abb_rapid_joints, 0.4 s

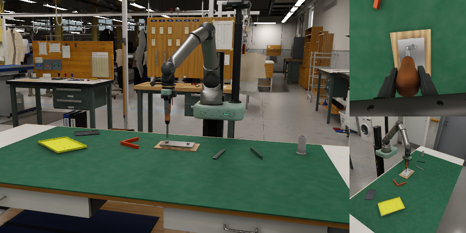R joints -3 34 -29 102 20 49 -125, 533 -166 199, 0 -1 -100, -100 0 0, 34. Torso joints 541. Base. Camera 2296 301 532, -95 -23 -20, -24 97 1
MoveAbsJ [-3.0,33.9,-28.5,101.5,20.2,49.5,-124.9], vmax, fine, tool0;
g_MoveTo 34.0;
Set_torso [540.8];
Set_base [0.0,0.0,0.0];

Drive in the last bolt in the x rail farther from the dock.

MoveAbsJ [-1.7,35.6,-27.5,101.7,20.9,47.6,-125.9], vmax, fine, tool0;
g_MoveTo 0.4;
